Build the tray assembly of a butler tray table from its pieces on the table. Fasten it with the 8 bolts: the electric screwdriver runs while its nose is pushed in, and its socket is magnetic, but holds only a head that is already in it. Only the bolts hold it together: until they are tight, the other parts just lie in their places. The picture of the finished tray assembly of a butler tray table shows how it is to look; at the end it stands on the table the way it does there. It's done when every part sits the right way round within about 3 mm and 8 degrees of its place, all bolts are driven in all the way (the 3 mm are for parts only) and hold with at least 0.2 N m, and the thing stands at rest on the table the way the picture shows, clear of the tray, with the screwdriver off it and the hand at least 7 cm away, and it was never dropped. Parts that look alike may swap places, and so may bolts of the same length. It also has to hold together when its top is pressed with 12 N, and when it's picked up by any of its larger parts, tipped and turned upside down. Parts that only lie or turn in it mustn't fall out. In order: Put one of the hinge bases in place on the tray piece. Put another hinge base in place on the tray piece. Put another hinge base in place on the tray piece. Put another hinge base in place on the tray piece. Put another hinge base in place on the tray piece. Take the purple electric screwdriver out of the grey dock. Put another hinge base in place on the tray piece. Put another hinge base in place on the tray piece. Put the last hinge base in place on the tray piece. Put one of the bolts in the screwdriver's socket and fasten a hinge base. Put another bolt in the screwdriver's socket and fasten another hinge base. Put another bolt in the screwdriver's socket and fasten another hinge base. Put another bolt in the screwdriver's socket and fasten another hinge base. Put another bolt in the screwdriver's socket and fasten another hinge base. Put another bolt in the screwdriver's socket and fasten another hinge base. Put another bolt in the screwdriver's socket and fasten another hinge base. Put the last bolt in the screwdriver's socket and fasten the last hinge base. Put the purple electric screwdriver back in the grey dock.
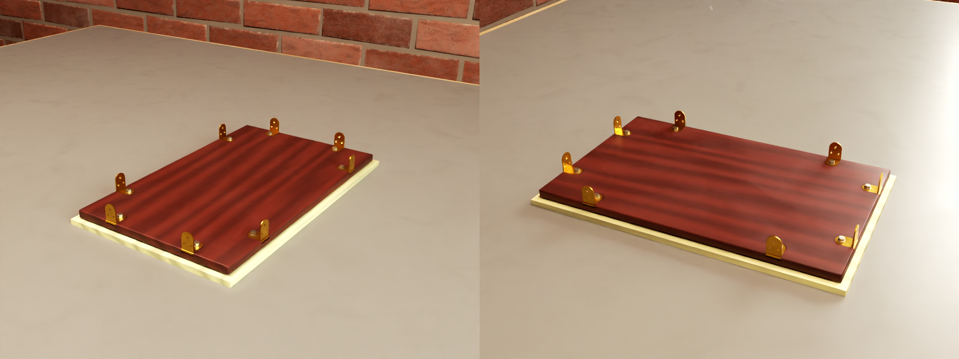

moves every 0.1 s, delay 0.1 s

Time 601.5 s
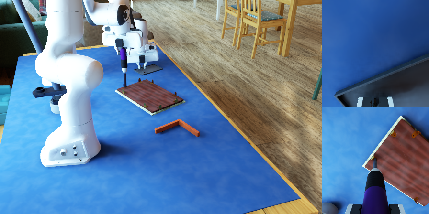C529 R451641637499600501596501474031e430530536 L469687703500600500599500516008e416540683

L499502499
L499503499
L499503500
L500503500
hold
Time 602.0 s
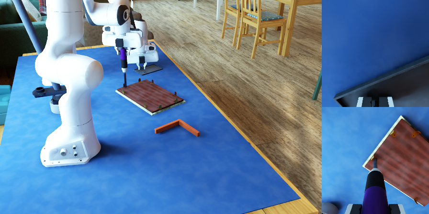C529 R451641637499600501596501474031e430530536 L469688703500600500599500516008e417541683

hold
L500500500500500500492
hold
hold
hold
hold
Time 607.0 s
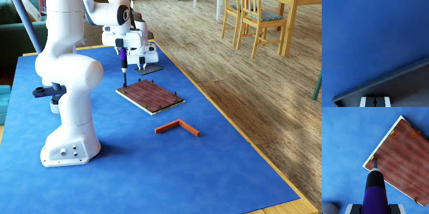C529 R451641637499600501596501473031e430530536 L469689703500600500599500515002e417541684

R505498497502500503500 L500487500499499499500
R508499494503500505500 L497477499497498499500
R513501491505500507500 L494471496493496499500
R518503487507500510500 L489471492488494499500
R522505485508501513500 L482478488485493499500
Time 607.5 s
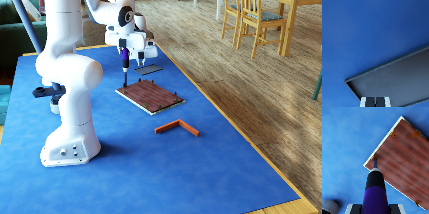C529 R455640634491599506596510474031e430529534 L467680702501600495598499519002e408535684

R524507485508501514500 L478484485484492499500
R523508486507500513500 L476490483483492499500
R520508487506500512500 L477493480483492500500
R517508488505500510500 L481495476483492501500
R513506490503500507500 L489495473483492501500
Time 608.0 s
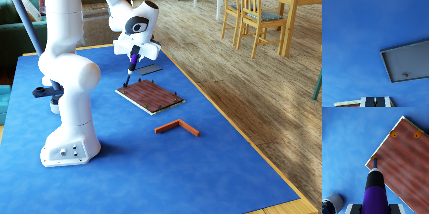C529 R467643627466591523590539478031e435529532 L456672694506595468595505532002e394529685

R510503493502500505500 L498495472482492501500
R506499496501500503500 L509494473482493501500
R504496498 L515493475483494502500
R504492500 L517493476483494502500
R505486500501500499500 L517494477485494502500
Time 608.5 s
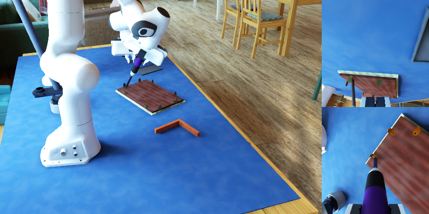C529 R471645624458586527585548480031e437530532 L455669681510582444590517541002e393529685

R506478501503501497500 L516496477488495502500
R507472505506502494500 L514497477491497501500
R506468513508503491500 L510499481
R504469519509504489500 L506500487498499500500
R502472523509504488500 L503501493
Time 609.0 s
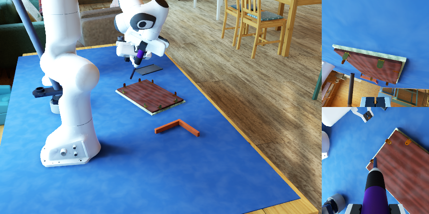C529 R474635625465587533588543481031e432527526 L463667669512569429585530543002e399531685

R501478524508503490500 L501501497
R499483524507503492500
R497489521505502494500
R496495517503501497500 L501500500
R497499512502500499500
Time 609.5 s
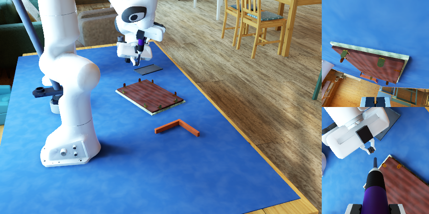C529 R475622638484587547594528480031e428527525 L464667666513569428585530544002e399531685

R498501507
hold
L499499500
R500499500
L500500500
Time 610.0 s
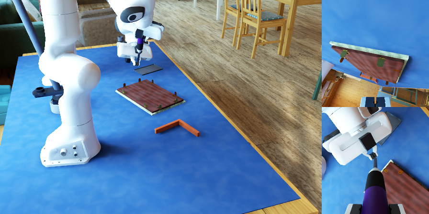C529 R474623642485586549594527480031e429527527 L464667666513569428585530544002e399531685

hold
hold
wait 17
L500499500
L502497499
L503496498
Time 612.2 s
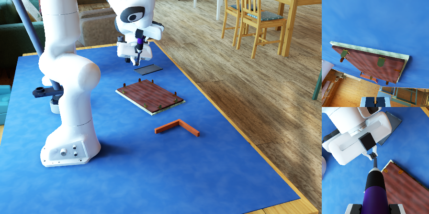C529 R473623642485586549594527480031e429527527 L464667666513569428585530544002e399531685

L502496498
L501497499
L500498499
L500498499500500499500
L500498499500501499500
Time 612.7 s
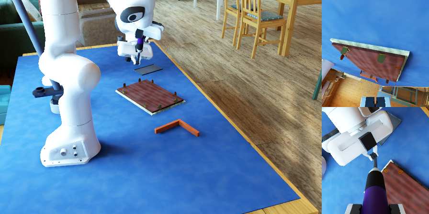C529 R473623642485586549594527480031e429527527 L465665665513569428585530544002e398530684

L500499499501502498500
L500499500502503494500
L500499500502505491500
L501499500503507489500
R500500500500501499500 L502499499504508487500
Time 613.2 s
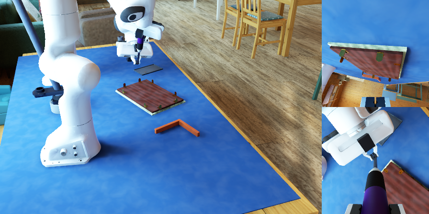C529 R473622642485586549594528481031e429527527 L465665665515569429590519539002e397530684

L502499500504508487500
L502498500504507489500
R500501501 L501497499502504493500
L501496498
L501495498
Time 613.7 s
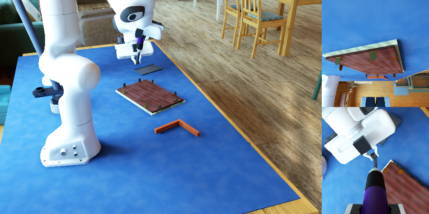C529 R473622642485586549594528480031e429527527 L466664665521570432596500529001e396529683

L501495497
hold
L501499499
L501501500
L500501501
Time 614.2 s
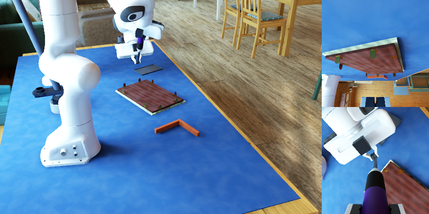C529 R474622642485586549594527480031e429527527 L466664665521570431596500529002e395529683

L500501501
L500501501
L500501501
hold
hold
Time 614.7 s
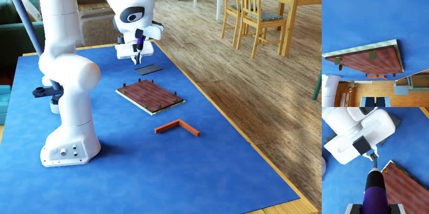C529 R474622642486586549594527480031e429527527 L466664665521570431596500529002e396530683

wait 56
L500500500500500500514
L500500500500500500508
hold
hold
hold
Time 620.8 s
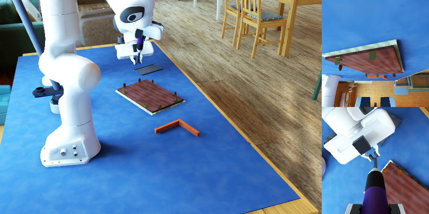C529 R473623642486586549594527480031e429527527 L466664665521570431596500529012e396530683

hold
hold
R500497499 L499499502
R501495498500499500500 L498498505
R503491496500498499500 L496496510501501500500
R505488495499496497500 L494496514502502499500
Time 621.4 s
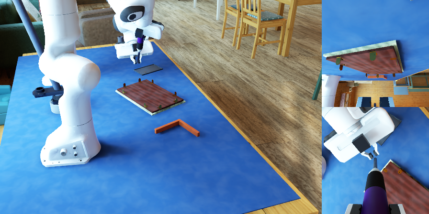C529 R474621641485586548594527481031e429527527 L466664667521570431596500529010e395529683

R507490498497492494500 L492497516505506496500
R509496502495488492500 L489499516508510493500
R509502505494486492500 L490501514511512492500
R508503506495485492500 L492503512511513492500
R507505506495485492500 L493504510511514492500
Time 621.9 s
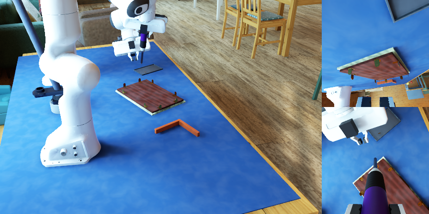C529 R477619641488591540599515496031e430527527 L461663674519575437598488515010e390528683

R506506506495486492500 L492505510511514492500
R505506506495486493500 L492506509511514493500
R504506506495485493500 L491506509511514494500
R505506505494484494500 L491505509511514494500
R504507505494484494500 L493505510511514494500
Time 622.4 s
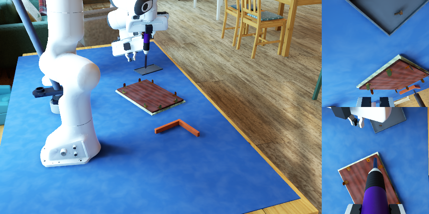C529 R481623645492596525597501526031e435530533 L457666680515585450595473482010e388527682

R505508504494485494500 L495506510510515495500
R504509503493485495500 L497508511510515496500
R503509503493485496500 L501509511510515496500
R502509503493484496500 L505508509510515496500
R501510503494484496500e503507513 L508507507510516496500
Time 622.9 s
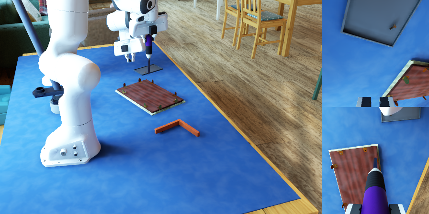C529 R483627647496599512586498551031e440533539 L455669686511591461584470454010e390528682

R501510502494486497500 L510506506510516496500
R501511501495490498500 L512506505510516497500
R501513500497494499500 L513505504509516498500
R500511500499497499500 L512505503509516498500
R500507500 L512505504509516498500
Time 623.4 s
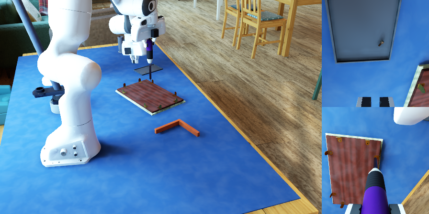C529 R484634647499600501572500569031e442537545 L461673689507597475563476426010e397530683

R500503500 L512505504509517499500
L512506504509517499500
R500500500 L511506503508517500500
L509507503508517500500
L510510503508516500500e516508493
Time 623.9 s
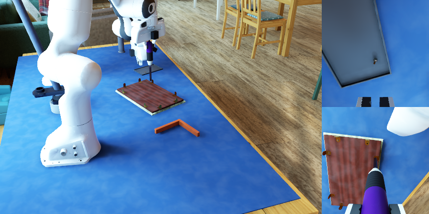C529 R483636647499600501572500570031e442537545 L468676691502600491533491406010e403532683

L510514501507514501500
L507515501505510501500
L504514501503506500500
L501512500
L500509500
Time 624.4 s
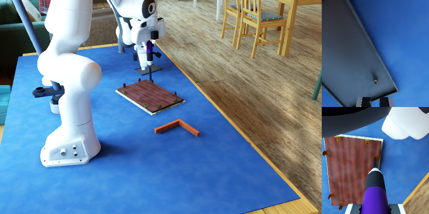C529 R483636647499600501572500570031e442537545 L471682692500600500514500401010e412537680

L500505500
L500502500
L500501500500500500500
hold
hold
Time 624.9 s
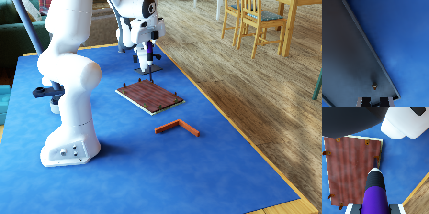C529 R483636647499600501572500569031e442537545 L471685691500600500513500401010e414539680

hold
hold
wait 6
R500500499 L500501500
R500501499 L500502500
R501502500 L500504500
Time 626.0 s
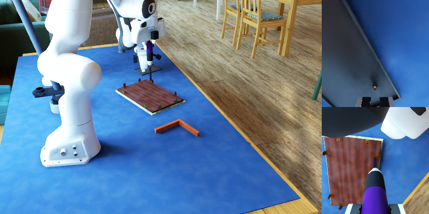C529 R483636647499600501572500570031e442537545 L471685691500600500513500401010e415539680

R501502500 L501506500
R500502500 L500506500
R500501500 L500504500
R500501500 L500503500
R500501500
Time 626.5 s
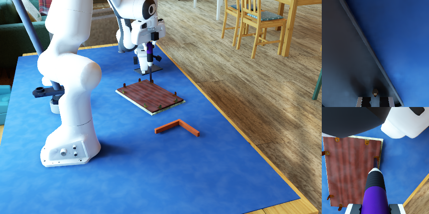C529 R484638647499600501572500569031e443538546 L471688691500600500513500401010e417541681

R500501500 L500502500
R500501500
hold
L500500500500500500490
hold
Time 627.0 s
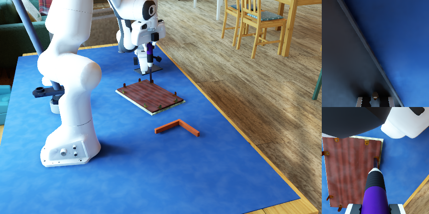C529 R484638647499600501572500569031e443538546 L471689691500600500513500401010e418541681

hold
hold
hold
hold
hold
hold
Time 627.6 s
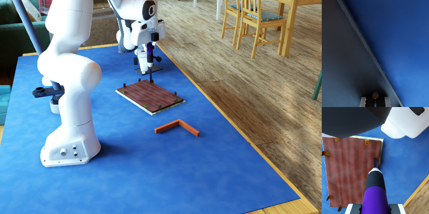C529 R484638647499600501572500569031e443538546 L471689691500600500513500401002e418541681

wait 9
L500500500500500500514
R499500500 L500500500500500500510
hold
R500501500
L500498500
L500496500
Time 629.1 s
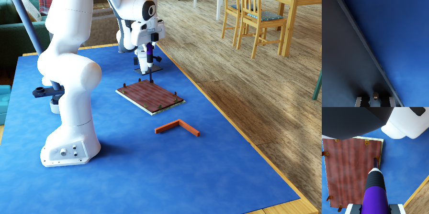C529 R483639647499600501572500570031e443538546 L472689691500600500513500401012e418541681

R500500500 L500494500
R501500500 L500492500
L501493500
hold
hold
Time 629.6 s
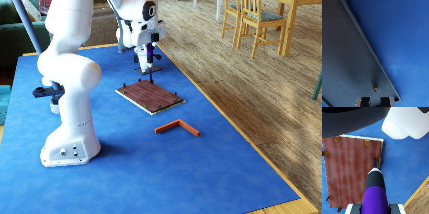C529 R484639647499600501572500570031e443538546 L472685691500600500513500401012e415539680

R500500500
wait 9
L500499500
hold
hold
hold
hold
hold
L500501500500500500503
L499502500500501500500
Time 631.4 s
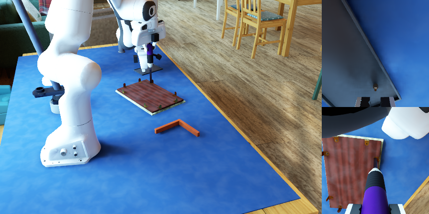C529 R484639647499600501572500570031e443538546 L472685692500600500513500401012e415539680

hold
L499501500500501500495
L500501500
L499504500
L499506499
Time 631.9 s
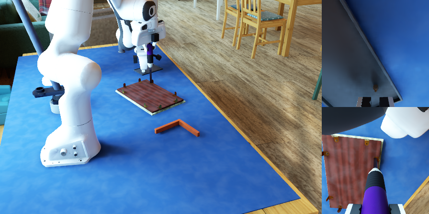C529 R484639647499600501572500569031e443538546 L471686692500600500512500401010e415540681

L499505500
L501503500
L501502500
L501502500
hold
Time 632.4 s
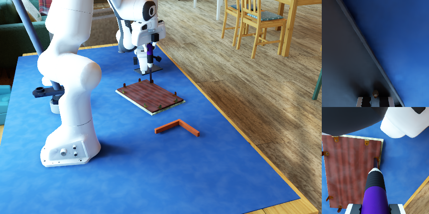C529 R484639647499600501572500570031e443538546 L471688691500600500512500401010e417541681

hold
L500500499500500500490
hold
hold
hold
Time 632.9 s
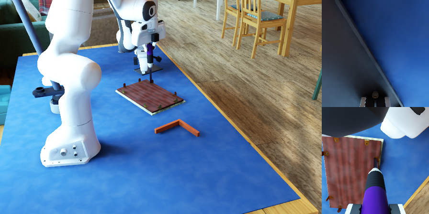C529 R484639647499600501572500570031e443538546 L471688691500600500512500401002e417541681

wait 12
L500500500500500500515
L500500500500500500510
hold
hold
hold
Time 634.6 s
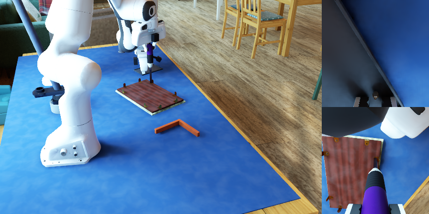C529 R484639647499600501572500569031e443538546 L471688691500600500512500401012e417541681

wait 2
L500499500
L500496500
L500493500
L499492500
L499493500
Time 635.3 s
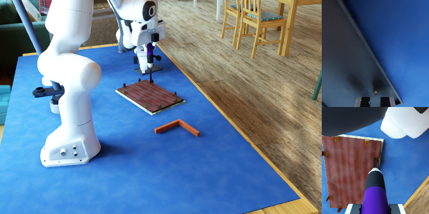C529 R484639647499600501572500570031e443538546 L471687691500600500512500401012e416540681

hold
hold
hold
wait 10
L501500500500500500503
L501501500
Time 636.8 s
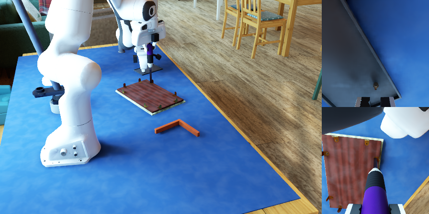C529 R484639647499600501572500570031e443538546 L471685691500600500512500401012e414539680

L500502500500501500495
hold
L500501499
L500503499500500500504
L500506500
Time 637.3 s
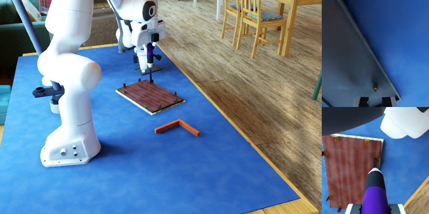C529 R484639647499600501572500570031e443538546 L471686691500600500511500401014e415539681

L499506501
L499504500
L500503500
hold
hold
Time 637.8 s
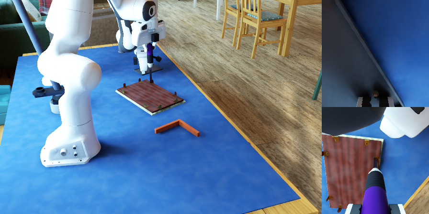C529 R484639647499600501572500570031e443538546 L471688691500600500511500401009e417541681

L500500501500500500491
hold
hold
hold
hold
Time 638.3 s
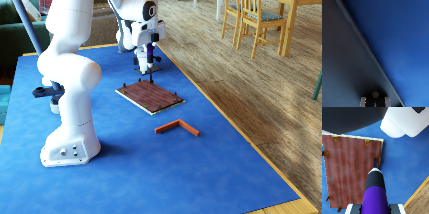C529 R484639647499600501572500569031e443538546 L471688692500600500511500401002e417541681

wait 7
L500500500500500500514
L500500500500500500510
hold
hold
hold
hold
hold
L500497500
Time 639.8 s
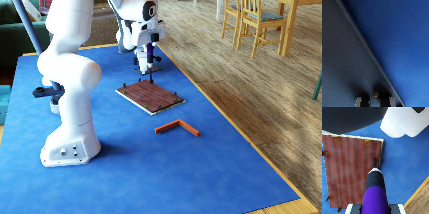C529 R484639647499600501572500569031e443538546 L471688692500600500511500401012e417541681

L500494500
L501492499
L501492499
hold
hold
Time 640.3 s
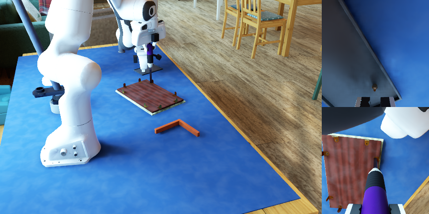C529 R484639647499600501572500569031e443538546 L471685691500600500511500401012e415539681

hold
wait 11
L500500500500501500503
L500502501500502500500
L500502501499503500500
hold
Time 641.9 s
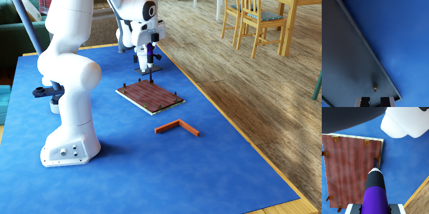C529 R484639647499600501572500570031e443538546 L471686692500600500509500400012e415539681

L500501500500501500503
L499504501500500500503
L499506501500500500495
L500506500
L501504499
